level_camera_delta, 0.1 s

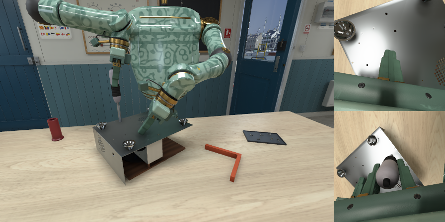R -196 106 588, -19 97 -15, -26 10 96, 31. L -84 242 463, -60 80 -3, -6 -1 100, 0. Base. Camera 364, 0 35 94, 100 1 0

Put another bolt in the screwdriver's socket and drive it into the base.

R499500501498500499490 L501502500500500499500
